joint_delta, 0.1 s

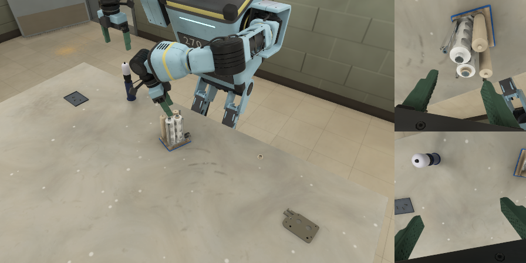R joints 1 138 34 127 -50 68 -128, 358 -244 360, 0 0 -100, 0 100 0, 110. L joints 119 9 -107 94 -73 94 31, 404 51 193, -21 31 -93, -77 -63 -4, 62. Torso joints 452. Base. Camera 1040 637 853, -60 -43 -67, -58 81 0

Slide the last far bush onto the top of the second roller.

R498501499500499499500500 L518590481620475455566500 T501 B500500500
